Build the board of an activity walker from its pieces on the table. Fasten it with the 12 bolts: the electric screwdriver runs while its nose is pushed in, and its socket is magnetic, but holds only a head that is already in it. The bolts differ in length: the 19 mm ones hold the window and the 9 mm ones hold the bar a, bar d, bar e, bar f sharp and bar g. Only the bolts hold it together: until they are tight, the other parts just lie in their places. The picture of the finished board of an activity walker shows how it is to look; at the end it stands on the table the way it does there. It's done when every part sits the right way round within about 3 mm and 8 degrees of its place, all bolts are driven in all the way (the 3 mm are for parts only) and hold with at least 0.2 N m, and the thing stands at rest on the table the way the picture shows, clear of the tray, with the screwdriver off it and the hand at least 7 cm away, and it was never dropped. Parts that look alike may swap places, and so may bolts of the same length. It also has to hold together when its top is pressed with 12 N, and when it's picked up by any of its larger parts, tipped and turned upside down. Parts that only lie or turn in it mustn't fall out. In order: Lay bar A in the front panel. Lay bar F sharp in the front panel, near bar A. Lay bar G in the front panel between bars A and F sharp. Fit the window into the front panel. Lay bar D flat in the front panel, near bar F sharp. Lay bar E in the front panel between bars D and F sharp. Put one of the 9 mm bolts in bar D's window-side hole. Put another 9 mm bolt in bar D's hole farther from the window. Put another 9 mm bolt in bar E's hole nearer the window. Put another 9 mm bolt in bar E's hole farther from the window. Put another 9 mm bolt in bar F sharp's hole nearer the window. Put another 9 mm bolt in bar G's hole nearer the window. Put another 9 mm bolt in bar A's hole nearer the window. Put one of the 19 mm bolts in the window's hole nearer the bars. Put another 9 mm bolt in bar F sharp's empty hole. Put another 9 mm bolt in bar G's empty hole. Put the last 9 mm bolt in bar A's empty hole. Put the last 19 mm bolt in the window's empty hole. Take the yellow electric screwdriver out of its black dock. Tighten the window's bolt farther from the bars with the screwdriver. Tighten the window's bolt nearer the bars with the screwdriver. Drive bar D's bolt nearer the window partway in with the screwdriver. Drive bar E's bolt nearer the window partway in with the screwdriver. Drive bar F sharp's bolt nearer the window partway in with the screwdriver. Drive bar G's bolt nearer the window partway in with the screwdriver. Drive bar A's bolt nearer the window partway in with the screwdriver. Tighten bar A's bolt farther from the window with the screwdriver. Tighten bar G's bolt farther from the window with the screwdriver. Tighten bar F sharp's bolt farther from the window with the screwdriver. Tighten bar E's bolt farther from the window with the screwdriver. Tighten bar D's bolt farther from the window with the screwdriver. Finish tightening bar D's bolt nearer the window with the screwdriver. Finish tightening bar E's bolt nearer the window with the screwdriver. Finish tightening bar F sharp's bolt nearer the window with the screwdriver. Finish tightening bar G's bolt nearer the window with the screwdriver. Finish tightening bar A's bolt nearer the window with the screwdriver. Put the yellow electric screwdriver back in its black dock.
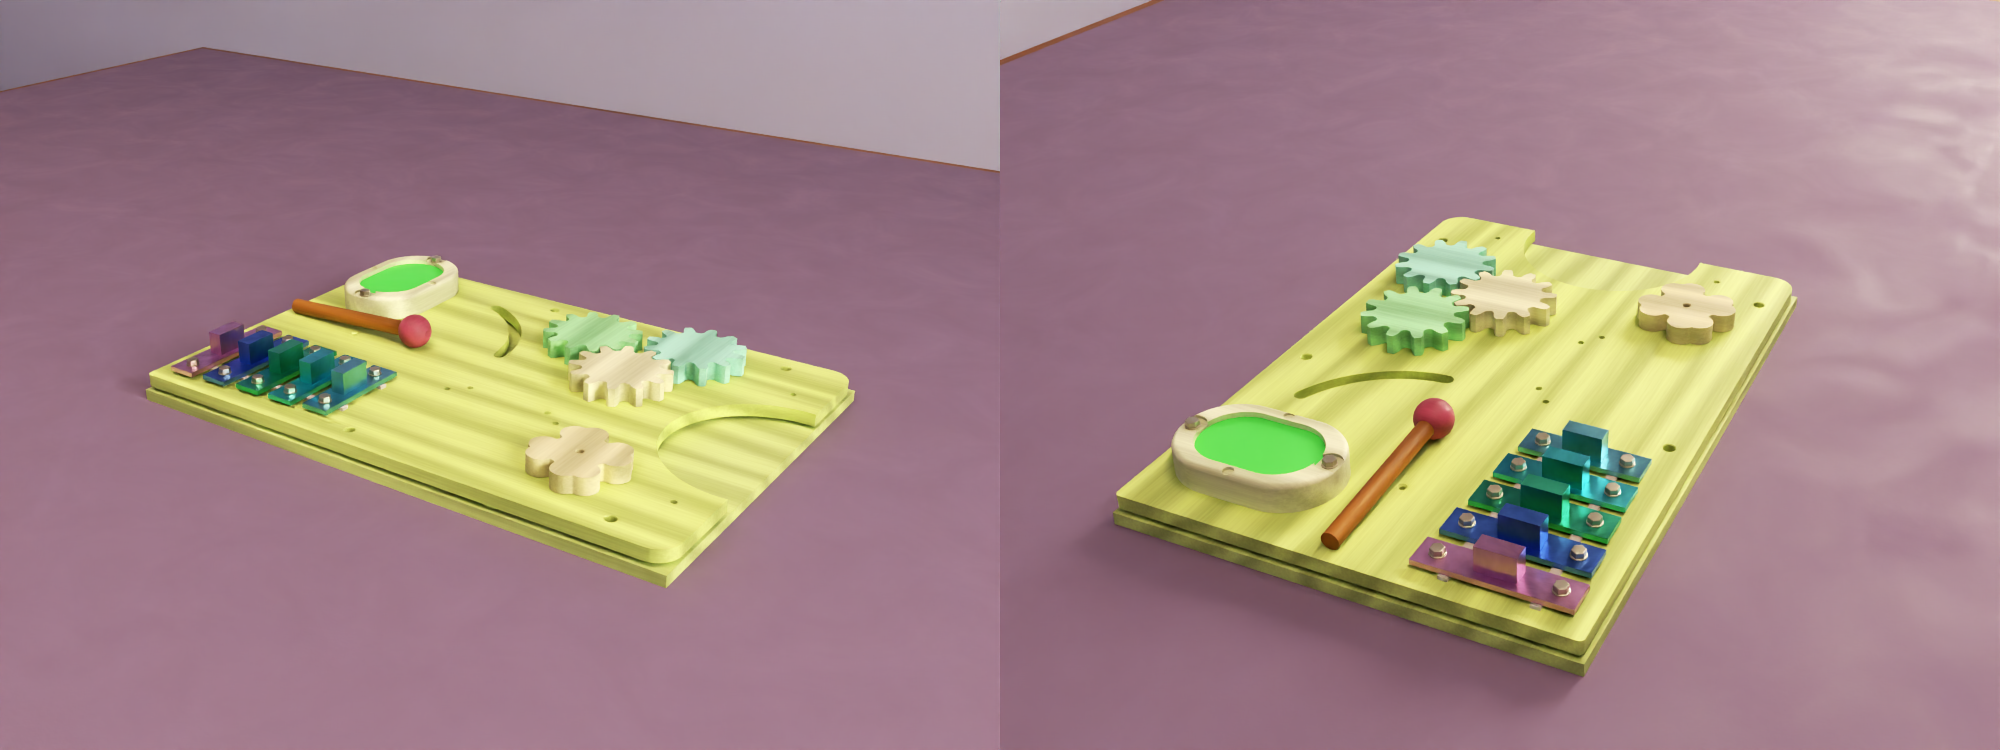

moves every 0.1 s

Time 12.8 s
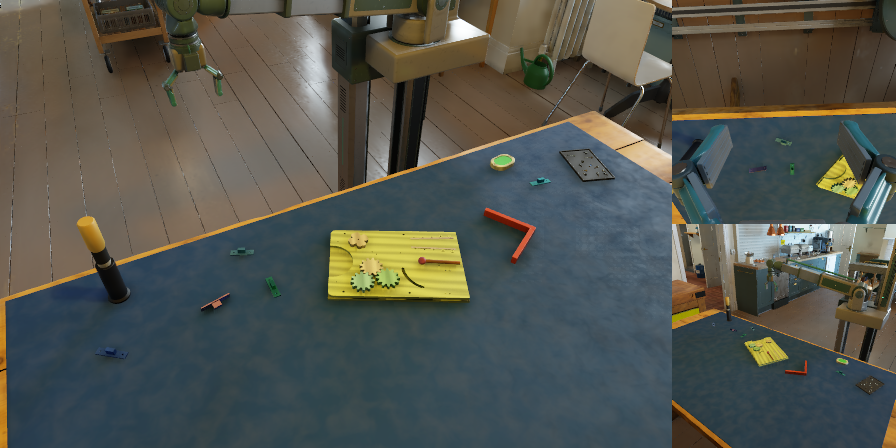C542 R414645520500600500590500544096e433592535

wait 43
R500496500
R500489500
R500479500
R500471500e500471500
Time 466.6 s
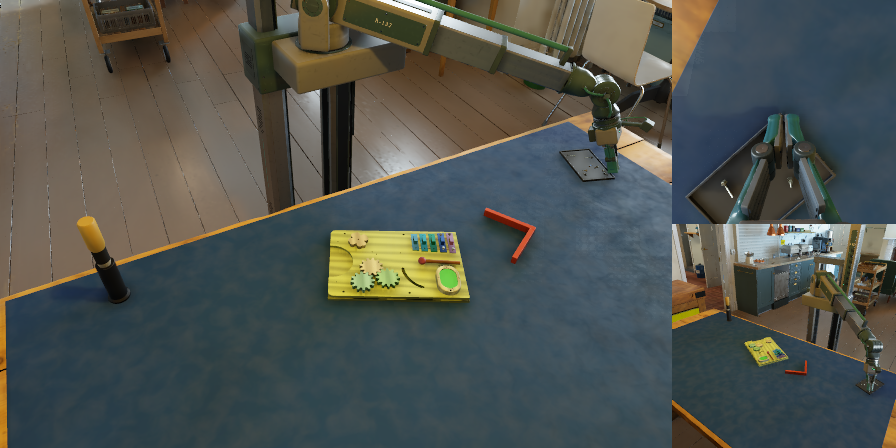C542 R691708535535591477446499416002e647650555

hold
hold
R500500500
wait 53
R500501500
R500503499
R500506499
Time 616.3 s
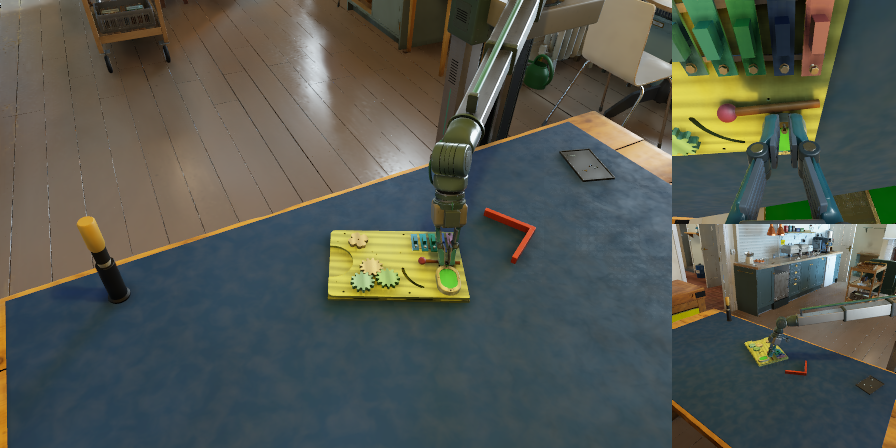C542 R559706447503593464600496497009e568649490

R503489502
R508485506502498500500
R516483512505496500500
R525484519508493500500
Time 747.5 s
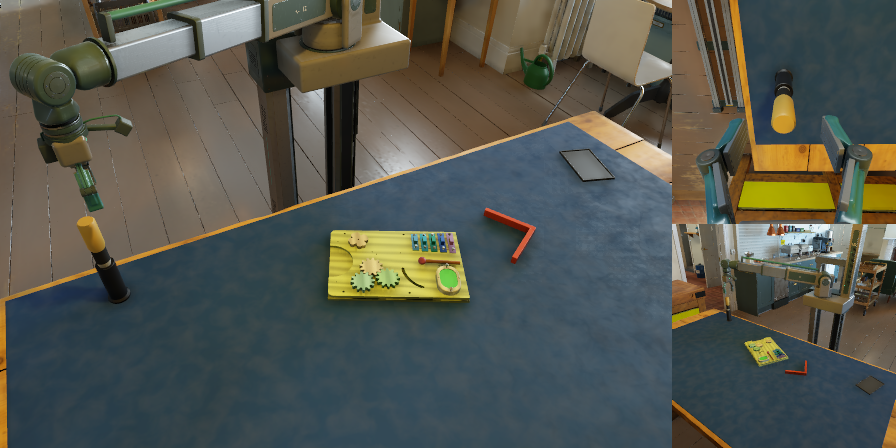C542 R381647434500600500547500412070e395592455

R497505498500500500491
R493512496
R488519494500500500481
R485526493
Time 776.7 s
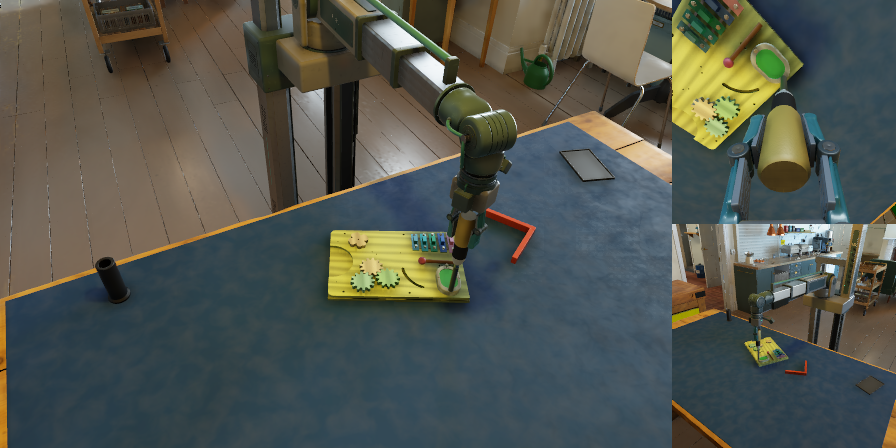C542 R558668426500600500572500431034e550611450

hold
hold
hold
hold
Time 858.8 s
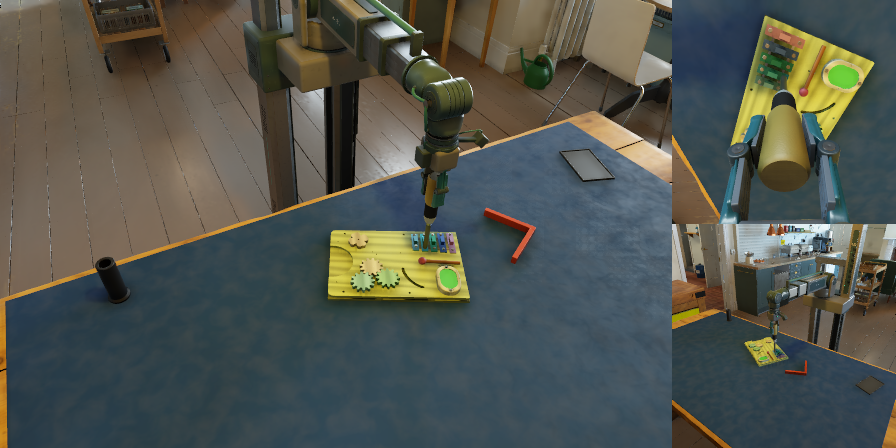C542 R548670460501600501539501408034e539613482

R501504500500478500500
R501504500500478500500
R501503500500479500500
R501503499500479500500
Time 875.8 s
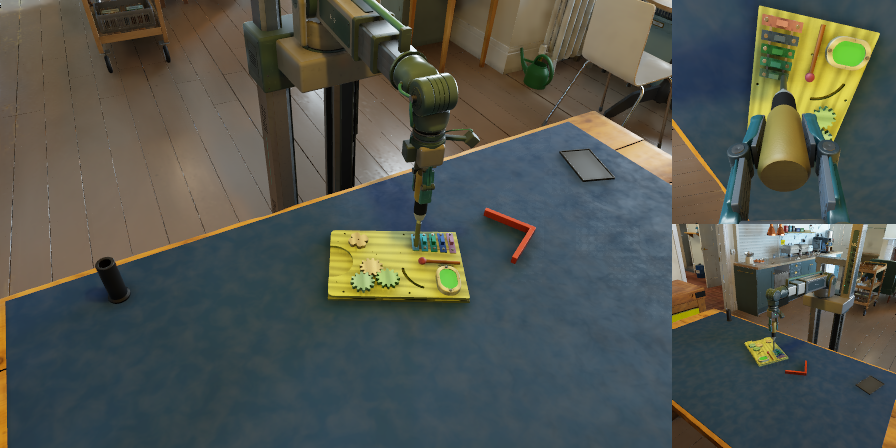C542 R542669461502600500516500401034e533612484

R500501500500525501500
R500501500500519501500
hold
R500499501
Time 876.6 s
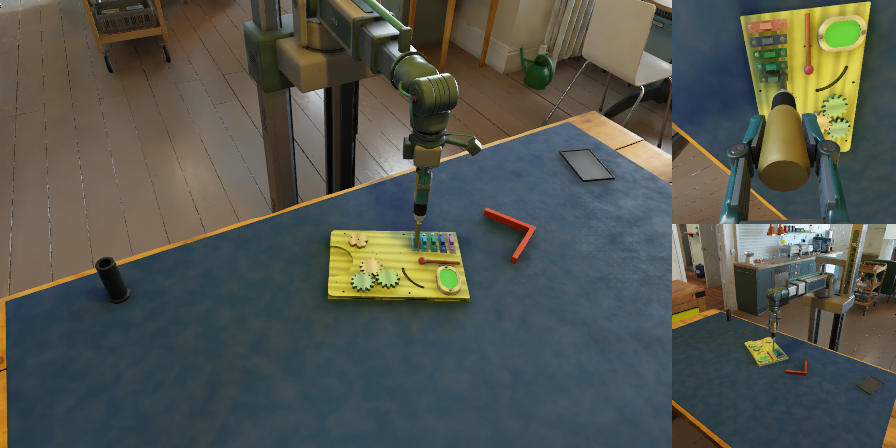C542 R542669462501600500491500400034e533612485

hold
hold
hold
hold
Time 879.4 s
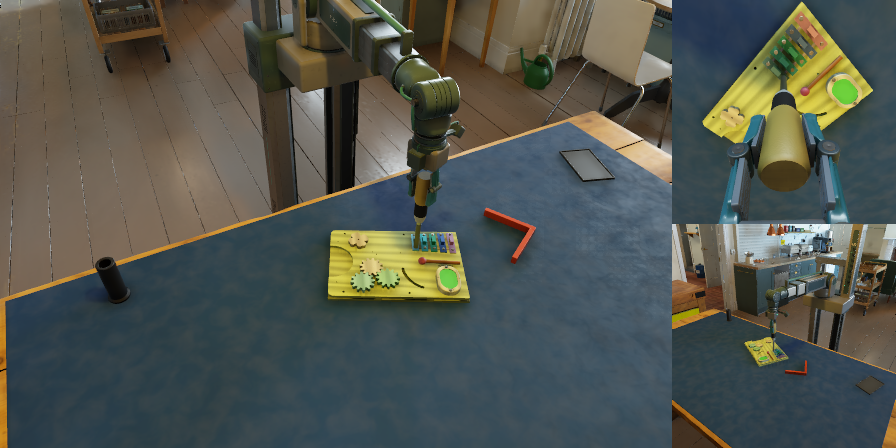C542 R543670461501600501571500429034e534613483

hold
R500499499
hold
hold
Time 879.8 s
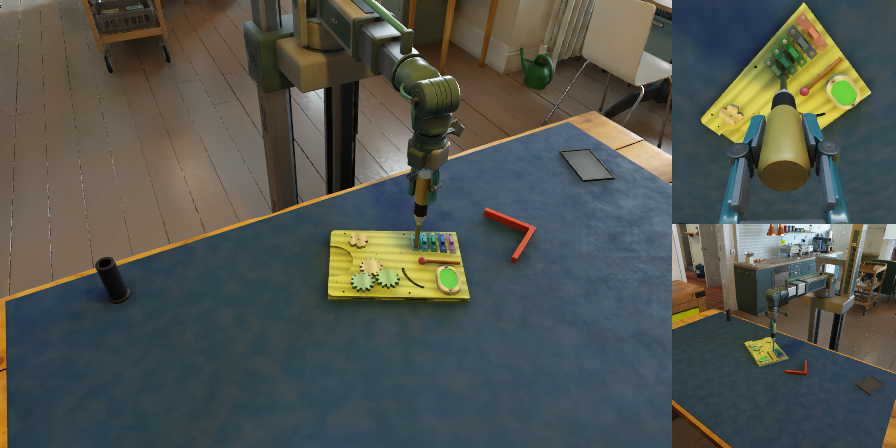C542 R543669460501600501572500431034e534612483

hold
R500499500
hold
hold
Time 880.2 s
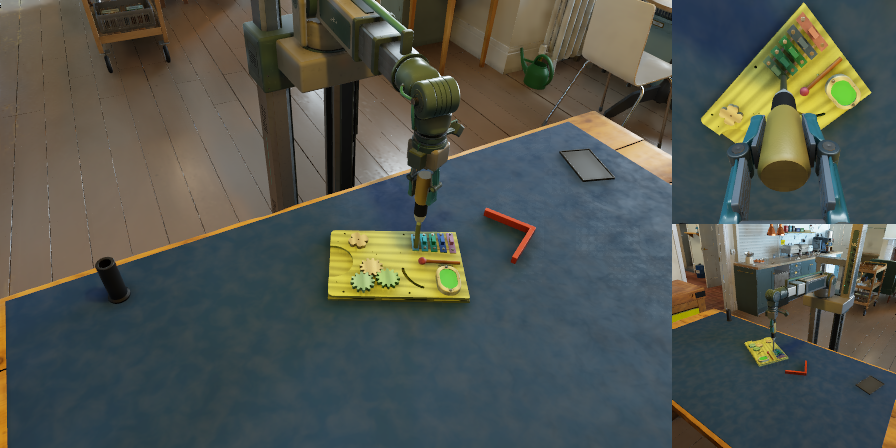C542 R543669460501600501572500431034e534612483

hold
hold
hold
hold
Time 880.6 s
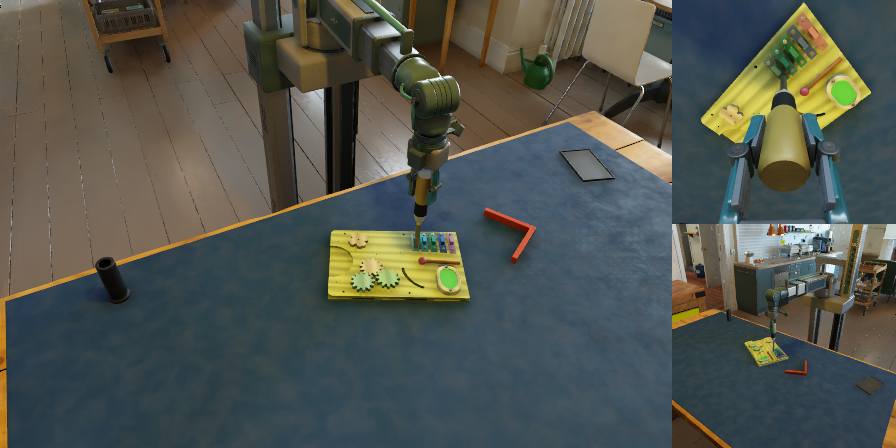C542 R543669460501600501572500431034e534612483

hold
hold
hold
hold
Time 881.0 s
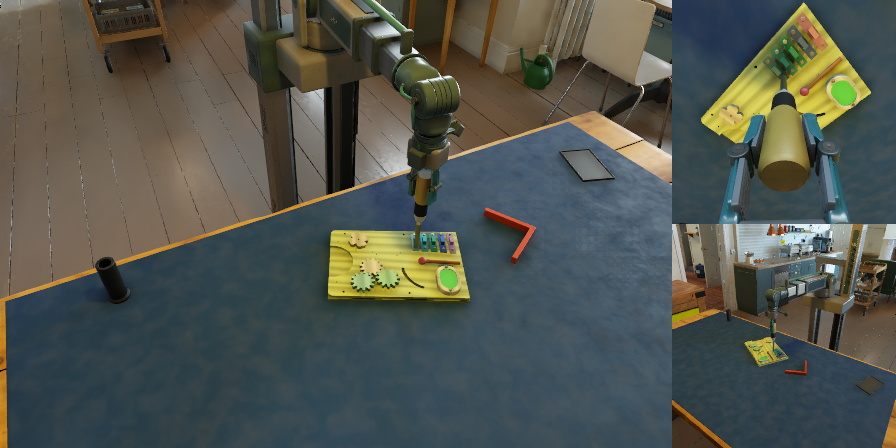C542 R543669460501600501572500431034e534612483

hold
hold
hold
hold
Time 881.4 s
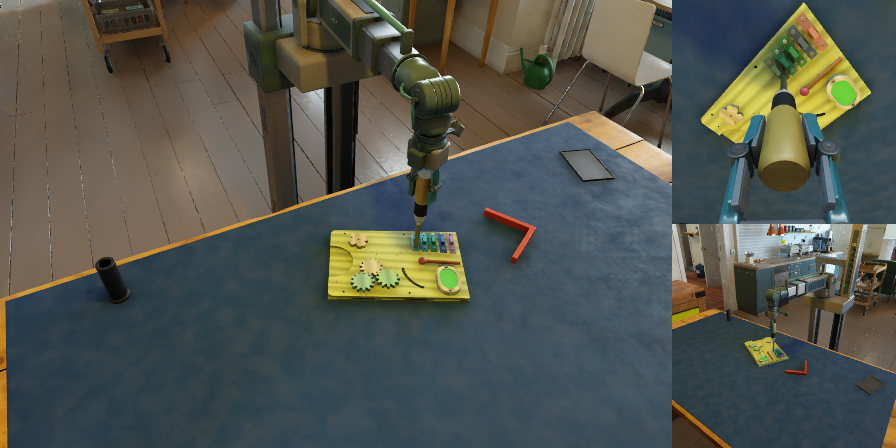C542 R543669460501600501572500431034e534612483

hold
hold
hold
hold
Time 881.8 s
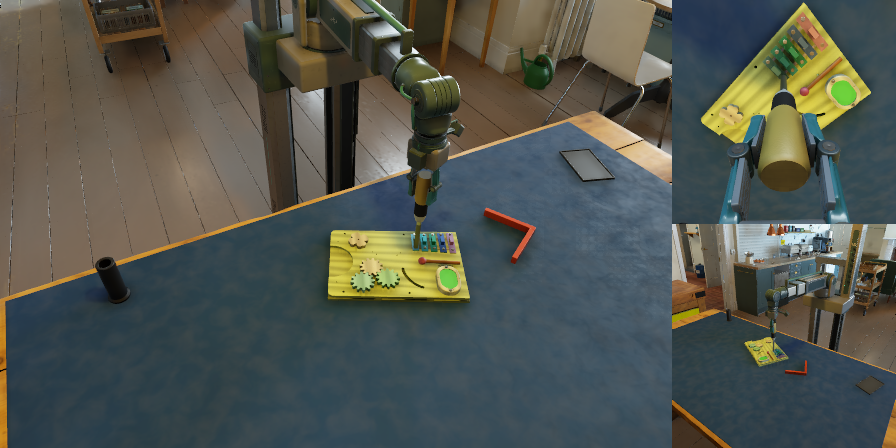C542 R543669460501600501572500431034e534612483

hold
hold
hold
hold
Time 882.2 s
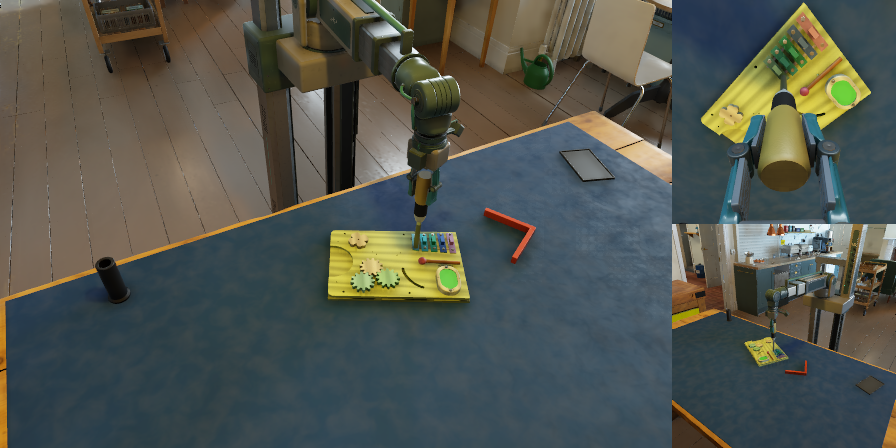C542 R543669460501600501572500431034e534612483

hold
hold
hold
hold
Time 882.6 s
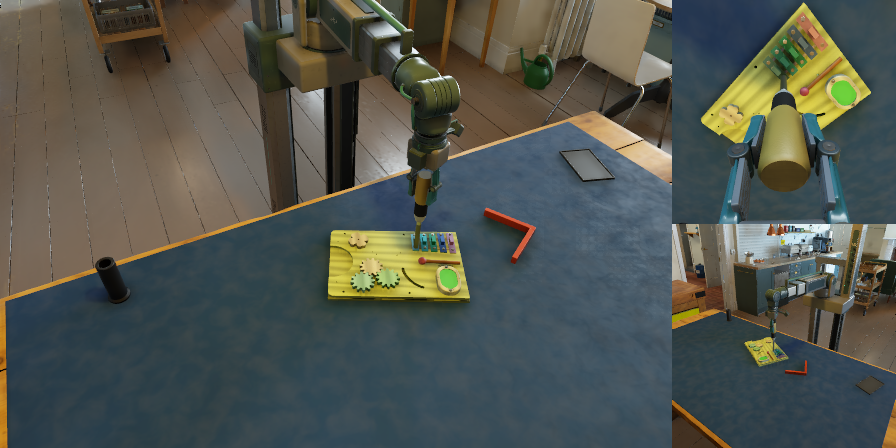C542 R543669460501600501572500431034e534612483

hold
hold
hold
hold
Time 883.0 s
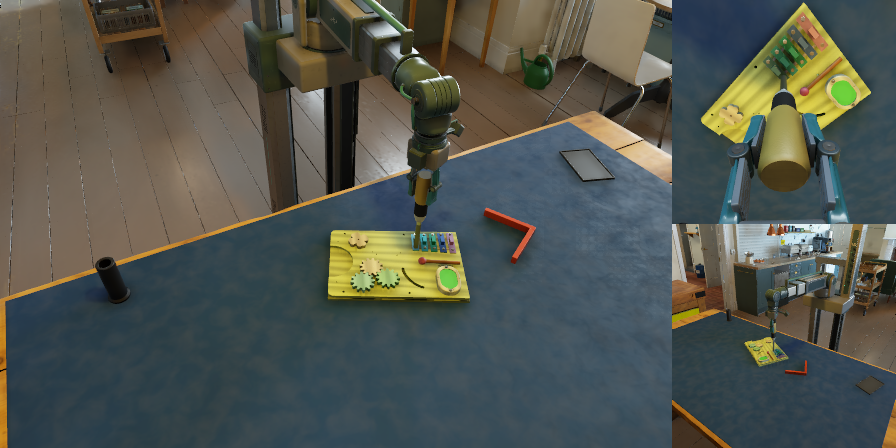C542 R543669460501600501572500431034e534612483

hold
hold
hold
hold
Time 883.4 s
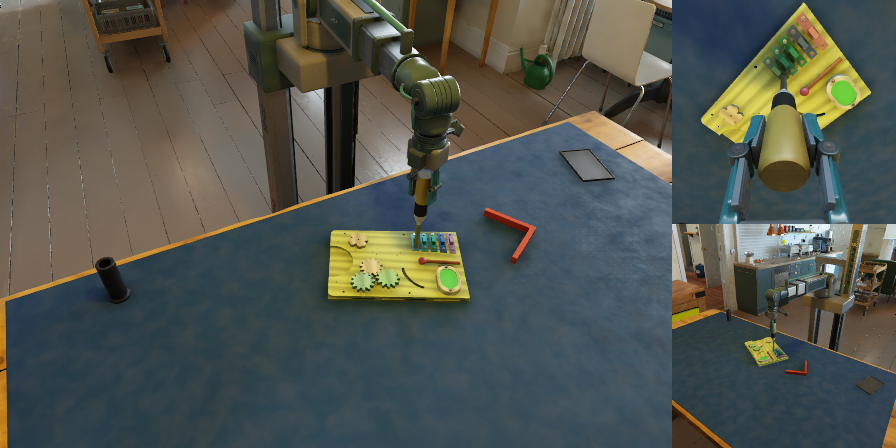C542 R543669460501600501572500431034e534612483

hold
hold
hold
hold
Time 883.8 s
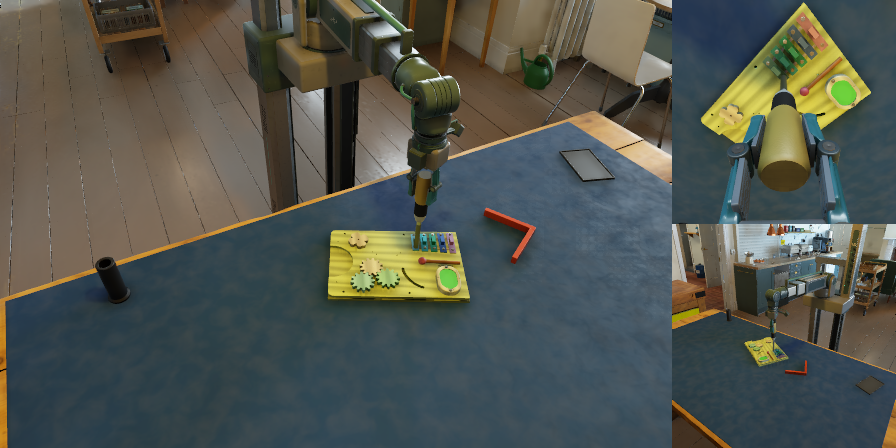C542 R543669460501600501572500431034e534612483

hold
hold
hold
hold
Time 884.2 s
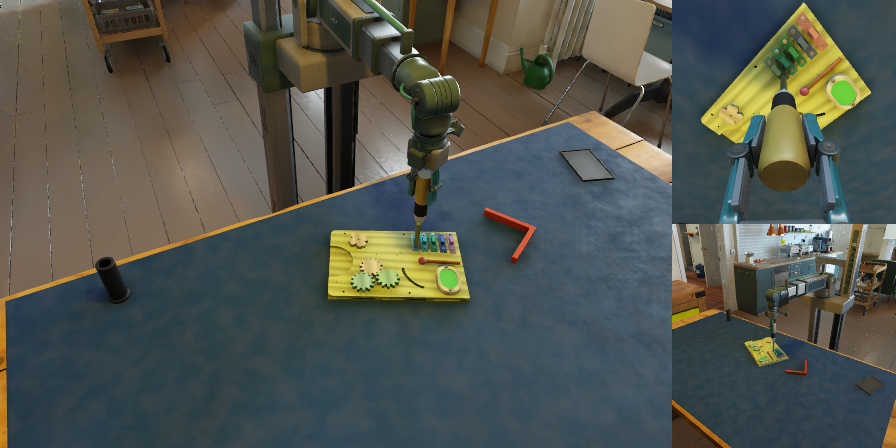C542 R543669460501600501572500431034e534612483

hold
hold
hold
R501499500499500501500
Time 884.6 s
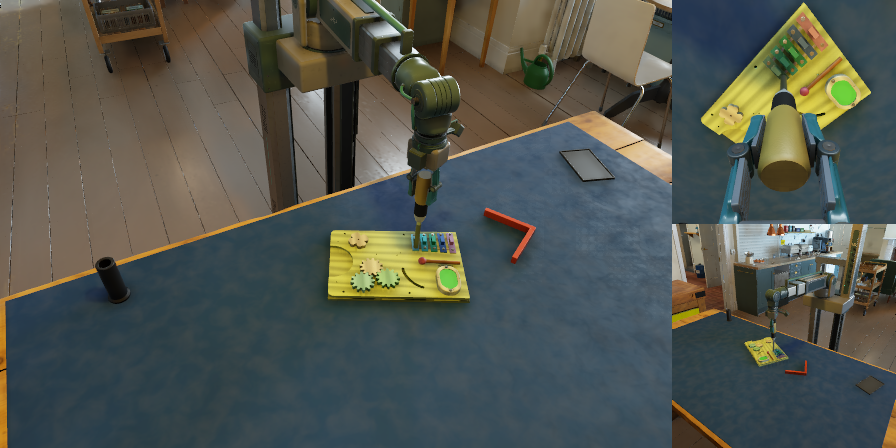C542 R543669460501600501572500431034e534612483

R504500498500500503500
R508500495503500506500
R512500491506500508500
R515501487508500510500
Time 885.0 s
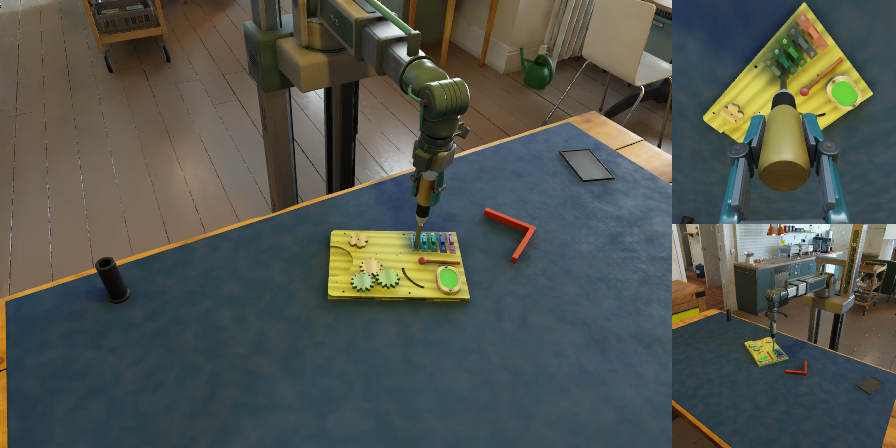C542 R545669459496600504572506431034e538612480

R516502485509500511500
R516503485510500512500
R516504484510500512500
R516505484510500511500
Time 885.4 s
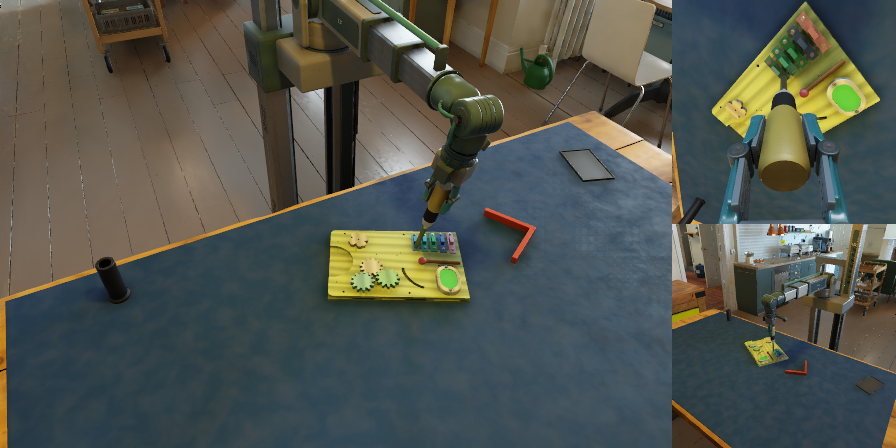C542 R550670454483597516570523433034e550615467

R515505485510500511500
R513504488508500510500
R509500492506500507500
R504494496
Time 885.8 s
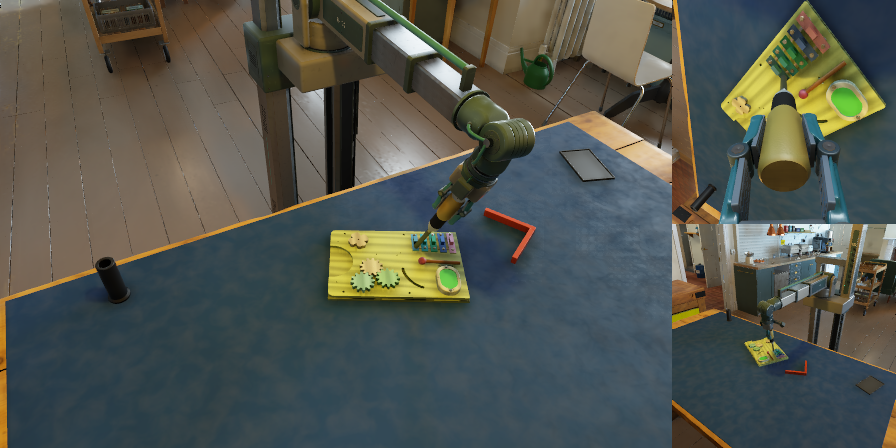C542 R555672449472592527566539436034e560619457

R499487504499499499500
R493483513495499495500
R486481524491500490500
R480482532488500487500
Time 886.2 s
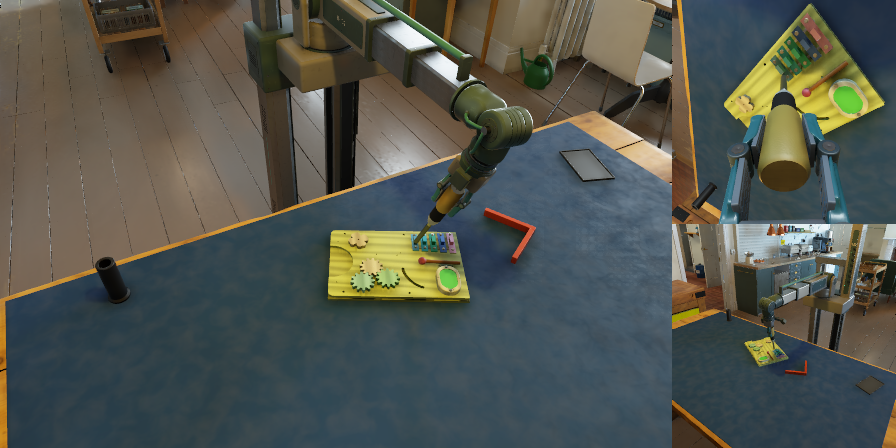C542 R553668453476594523568533435034e557613462

R477484536486500485500
R476489538485500485500
R479492535486500486500
R483495529489500488500
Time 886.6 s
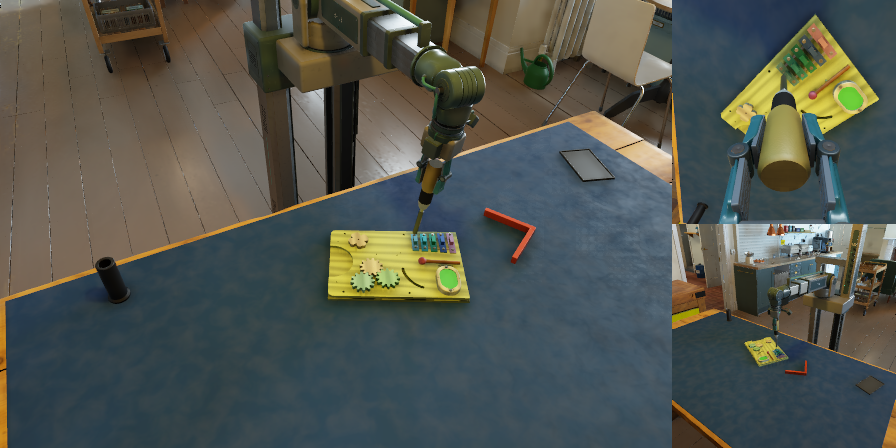C542 R546663465493600506572509431034e541607485

R488497519493500492500
R494499510496500496500
hold
hold
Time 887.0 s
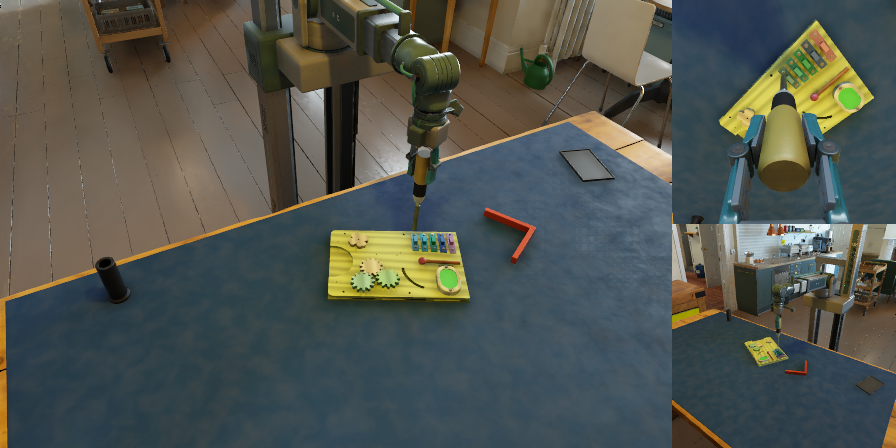C542 R543663470500600499572499431034e534607494

hold
hold
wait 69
R500501500501500500500
R501504500
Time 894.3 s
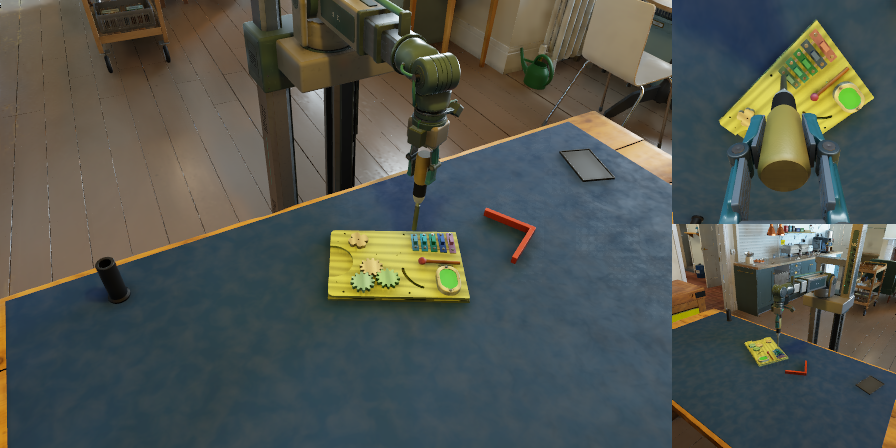C542 R543663470500600499572500431034e534607494

R501508500
R502509500
R502509500
R502506500501500500500
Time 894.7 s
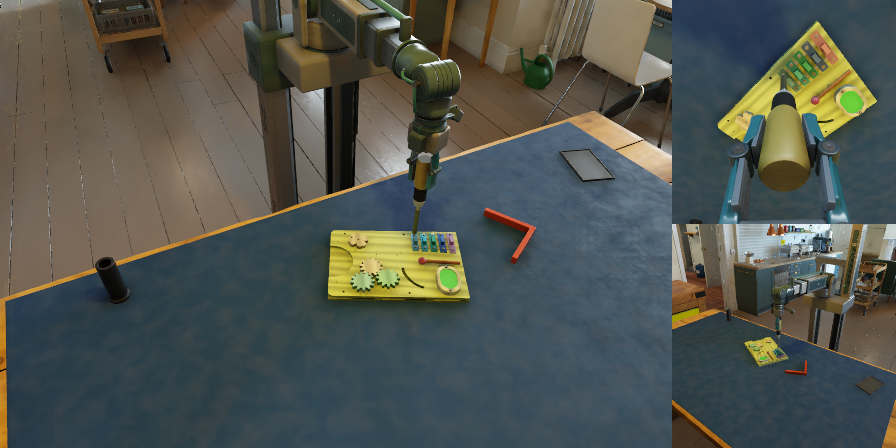C542 R543667470500600500572500431034e535610493

R501505500
R500504500
R500503501
R500503501
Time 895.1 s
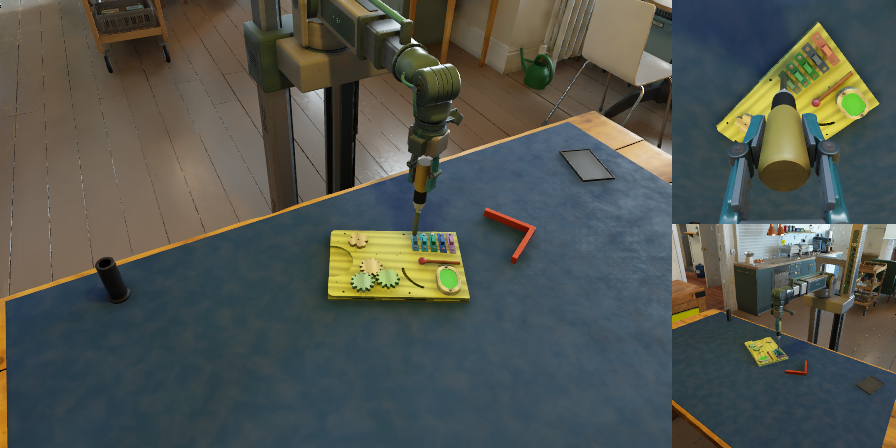C542 R543668470500600501572501431034e535611493

R500502501500504500500
R500501501500512500500
R500500501500520500500
R499499500500524500500
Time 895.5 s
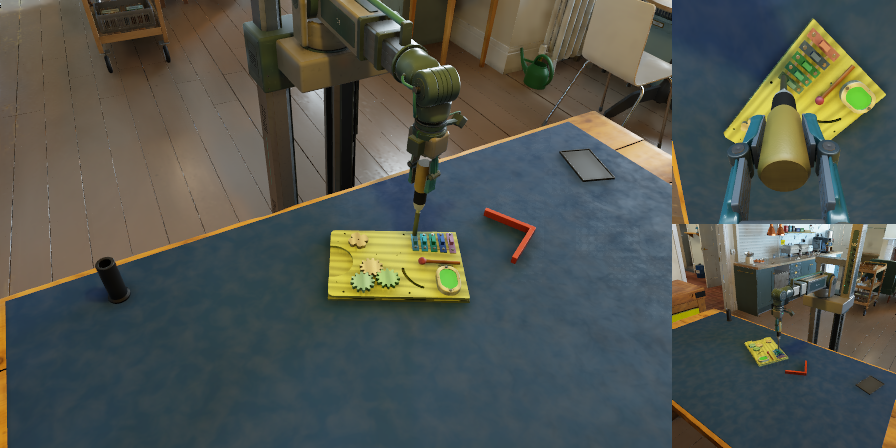C542 R543669470500600501561501421034e535612493

R499499500500525500500
R499499501500525500500
R500499501500525500500
R499499501500525500500
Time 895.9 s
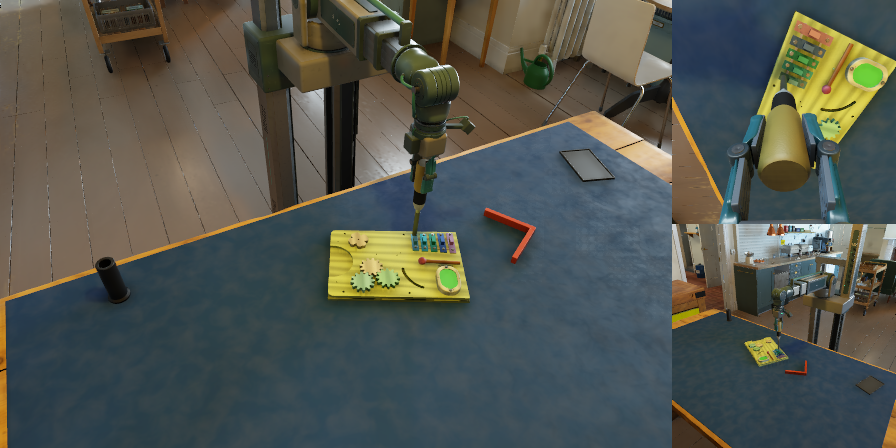C542 R543669471500600501535501406034e534612493

R499499501500525500500
R499499501500525500500
R500499501500525500500
R500499501500525500500
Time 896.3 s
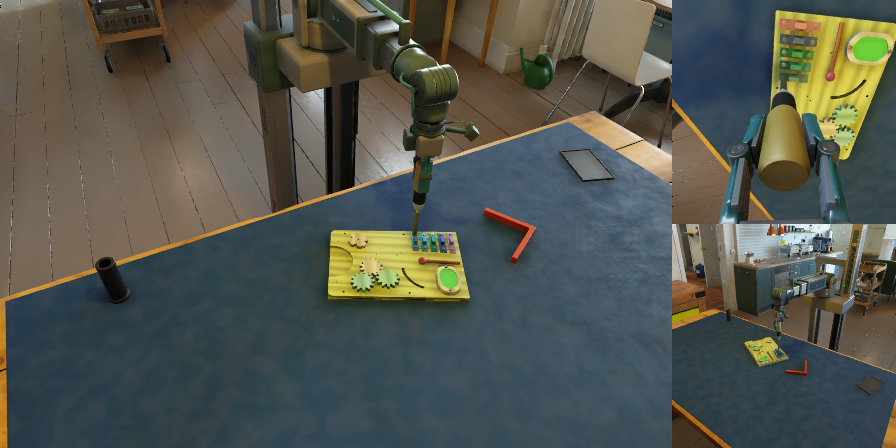C542 R543669471500600501506501400034e534612493

R500499500500520500500
R500499500500512500500
hold
hold
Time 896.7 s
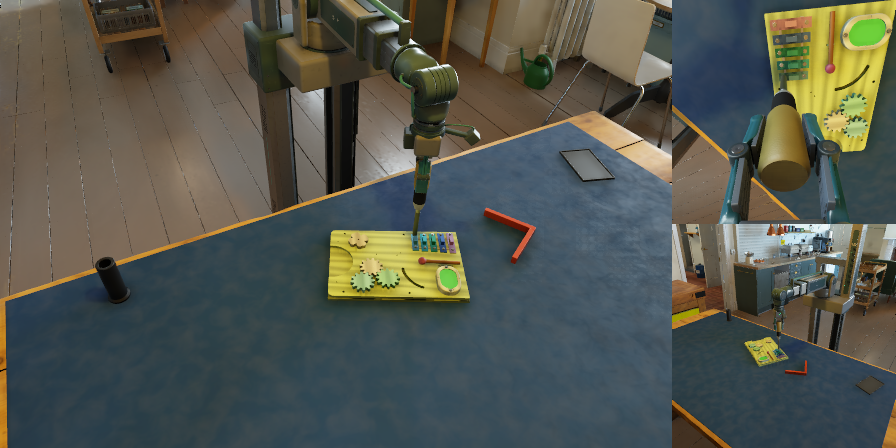C542 R543669471500600501492501400034e534612493

hold
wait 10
R500498500
hold
R499498500
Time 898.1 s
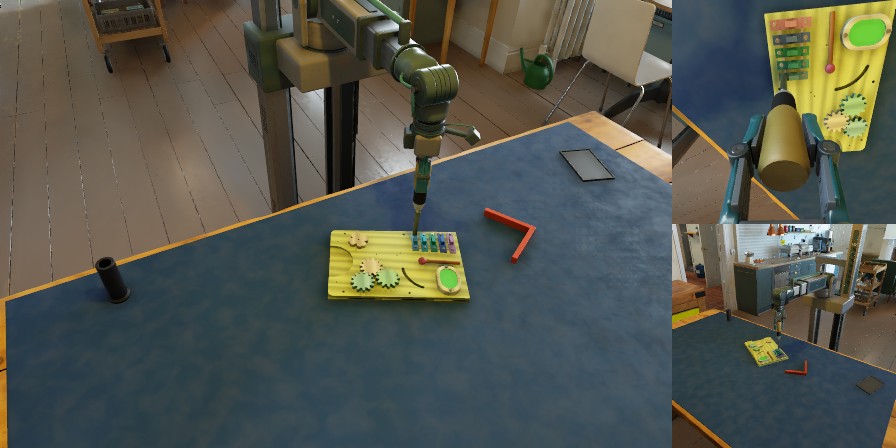C542 R543669471500600501492501400034e534612493

R499499500
R499500500
R500501500
R500501500
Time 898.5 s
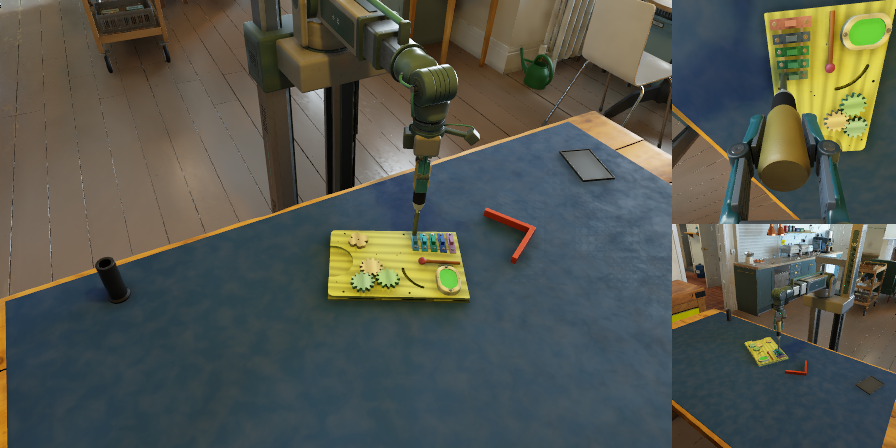C542 R543669471500600501492501400034e534612493

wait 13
R500500500
R500501500
R500502500
R500503500
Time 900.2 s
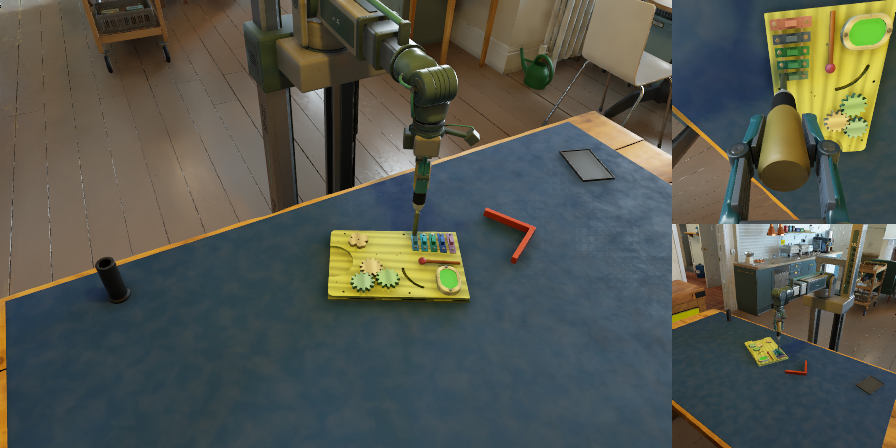C542 R543669471501600501492501400034e534612493

R500504500500498500500
R500504500500492500500
R500504500500485500500
R500504499500481500500
